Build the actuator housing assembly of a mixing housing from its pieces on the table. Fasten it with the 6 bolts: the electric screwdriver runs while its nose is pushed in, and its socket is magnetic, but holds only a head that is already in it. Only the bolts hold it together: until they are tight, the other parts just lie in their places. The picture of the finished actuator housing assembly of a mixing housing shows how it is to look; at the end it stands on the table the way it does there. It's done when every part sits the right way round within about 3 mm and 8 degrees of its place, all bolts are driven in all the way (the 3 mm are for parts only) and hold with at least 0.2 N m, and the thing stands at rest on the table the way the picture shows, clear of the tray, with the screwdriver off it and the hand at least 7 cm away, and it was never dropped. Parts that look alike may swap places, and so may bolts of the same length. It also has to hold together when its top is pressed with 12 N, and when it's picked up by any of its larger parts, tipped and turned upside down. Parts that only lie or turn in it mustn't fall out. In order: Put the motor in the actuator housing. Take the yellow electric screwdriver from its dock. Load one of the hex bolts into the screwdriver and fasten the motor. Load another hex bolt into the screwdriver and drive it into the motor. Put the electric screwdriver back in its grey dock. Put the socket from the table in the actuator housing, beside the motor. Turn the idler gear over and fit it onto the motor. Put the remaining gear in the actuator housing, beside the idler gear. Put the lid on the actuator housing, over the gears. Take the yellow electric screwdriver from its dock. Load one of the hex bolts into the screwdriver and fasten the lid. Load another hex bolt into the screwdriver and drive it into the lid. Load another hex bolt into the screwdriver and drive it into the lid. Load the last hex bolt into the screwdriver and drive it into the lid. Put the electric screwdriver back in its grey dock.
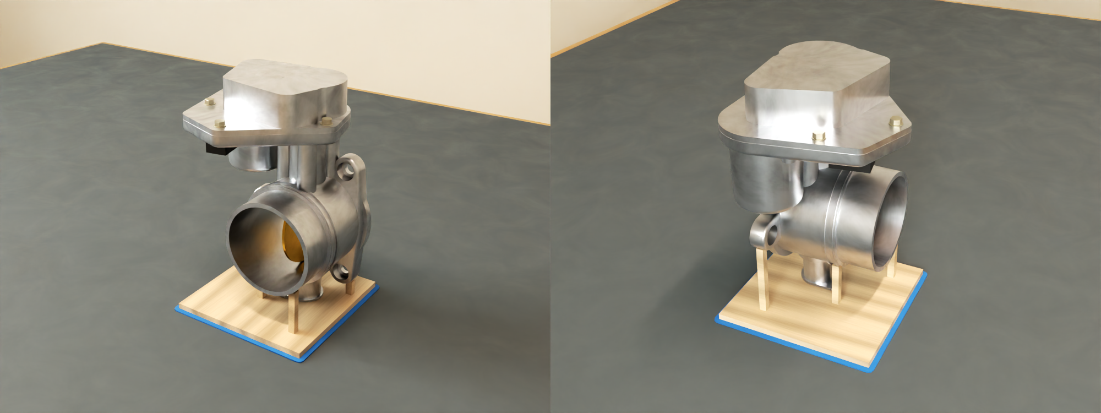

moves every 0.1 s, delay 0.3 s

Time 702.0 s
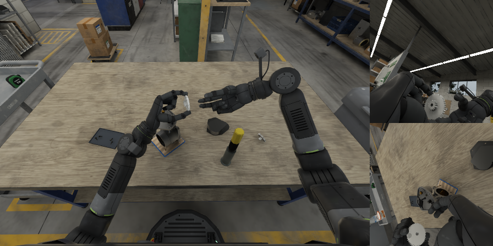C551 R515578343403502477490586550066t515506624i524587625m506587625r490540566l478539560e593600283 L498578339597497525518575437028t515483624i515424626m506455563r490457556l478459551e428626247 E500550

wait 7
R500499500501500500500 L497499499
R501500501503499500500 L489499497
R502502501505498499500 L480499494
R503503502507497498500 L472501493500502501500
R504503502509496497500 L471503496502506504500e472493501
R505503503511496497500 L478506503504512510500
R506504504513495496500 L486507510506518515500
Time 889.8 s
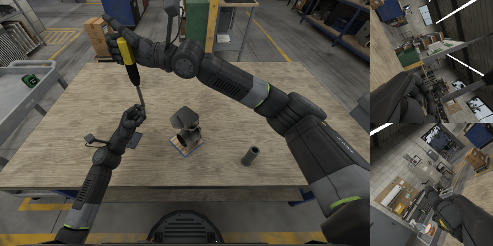C551 R445537344407501464464502593000t565595580i522548576m505546576r488545576l471549576e568566315 L461596351587465536538499407000t519459605i519446608m506455563r490457556l478458551e417624235 E500550

hold
hold
hold
hold
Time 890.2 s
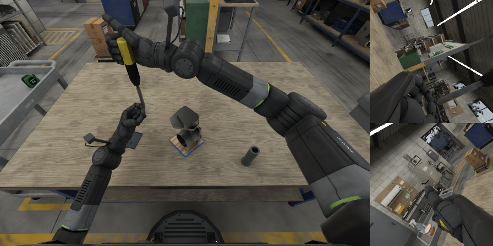C551 R445538344407501464464502593000t565595580i522548576m505546576r488545576l471549576e568566314 L461595351586465537539498408000t518459605i519446608m506455563r490457556l478458551e416624235 E500550

L501497499
L501495499
hold
hold
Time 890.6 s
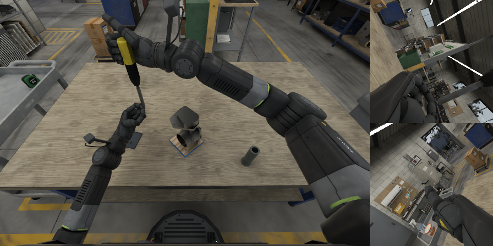C551 R445538344407501464464502593000t565595580i522548576m505546576r488545576l471549576e568566315 L461595351586465537539498408000t518459605i519446608m506455563r490457556l478458551e416624235 E500550

hold
hold
hold
hold
hold
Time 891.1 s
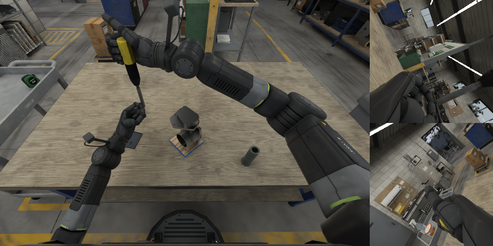C551 R445537344407502464464502593000t565595580i522548576m505546576r488545576l471549576e568566315 L461594351586465537539498408000t518459605i519446608m506455563r490457556l478458551e415624235 E500550

hold
hold
L502499498
hold
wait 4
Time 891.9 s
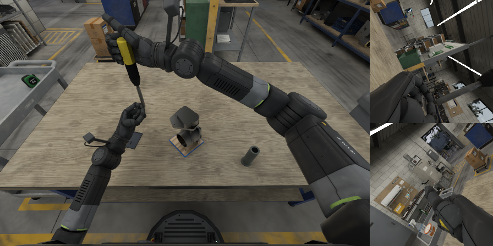C551 R445537344407502464464502593000t565595580i522548576m505546576r488545576l471549576e568566315 L461594350586465537539498408000t518459605i519446608m506455563r490457556l478458551e416624235 E500550

hold
hold
hold
hold
hold
hold
hold
Lt501496498
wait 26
Lt502496498
hold
L501500499
hold
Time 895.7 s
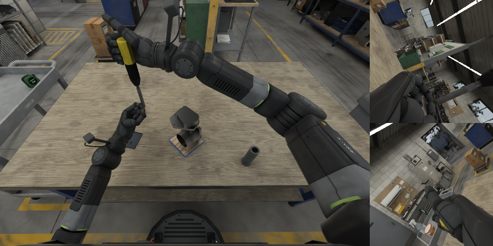C551 R445537344407502464464502593000t565595580i522548576m505546576r488545576l471549576e568566315 L461594350586465537539498408000t518459605i519446608m506455563r490457556l478458551e416624235 E500550

hold
hold
hold
hold
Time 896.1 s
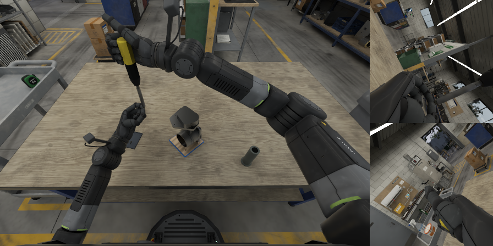C551 R445538344407502464464502593000t565595580i522548576m505546576r488545576l471549576e568566315 L461595350586465537539498408000t519459605i519446608m506455563r490457556l478458551e416624235 E500550

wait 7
Lt500495497
hold
hold
hold
hold
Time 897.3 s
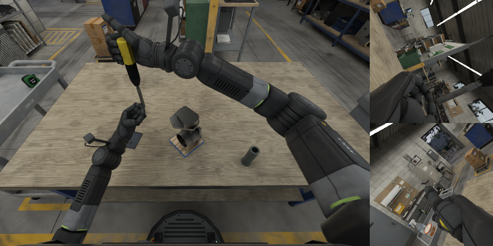C551 R445538344407501464464502593000t565595580i522548576m505546576r488545576l471549576e568566315 L461595350586465537539498408000t519459605i519446608m506455563r490457556l478458551e416624235 E500550

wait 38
L501498499
L501497499
L501496499
hold
hold
hold
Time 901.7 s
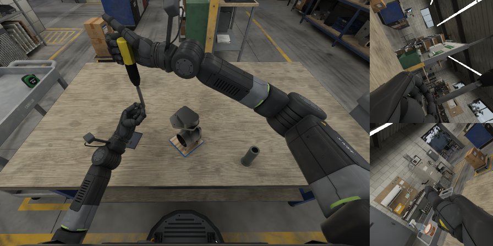C551 R445537344407501464464502593000t565595580i522548576m505546576r488545576l471549576e568566315 L461594350586465537539498408000t518459605i519446608m506455563r490457556l478458551e416624235 E500550

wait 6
L501498498
hold
hold
L501498499
hold
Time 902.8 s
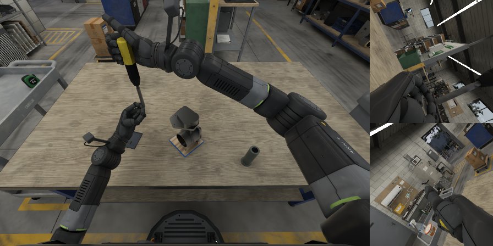C551 R445537344407501464464502593000t565595580i522548576m505546576r488545576l471549576e568566315 L461594350586465537539498408000t518459605i519446608m506455563r490457556l478458551e415623235 E500550

hold
hold
hold
hold
L501499499
L501500499
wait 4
